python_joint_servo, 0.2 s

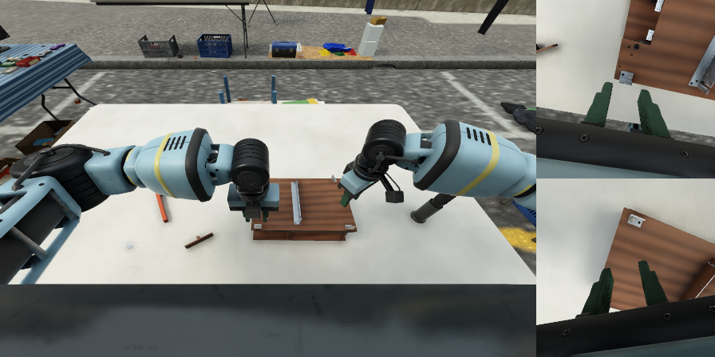R joints 95 50 -86 111 -102 87 29, 447 -233 149, 1 -1 -100, -55 84 -1, 34. L joints 94 20 -89 110 75 -91 -91, 391 31 147, 0 0 -100, -1 -100 0, 34. Torso joints 462. Base. Camera 154 0 612, 62 0 -78, 0 -100 0
right.servo_j([1.655, 0.866, -1.504, 1.941, -1.778, 1.516, 0.501])
right.gripper.move(0.034)
left.servo_j([1.646, 0.352, -1.545, 1.911, 1.312, -1.586, -1.596])
left.gripper.move(0.034)
torso.move(0.462)
base.move(0.000, 0.000, 0.000)

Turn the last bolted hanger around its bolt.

right.servo_j([1.672, 0.827, -1.507, 1.847, -1.766, 1.504, 0.150])
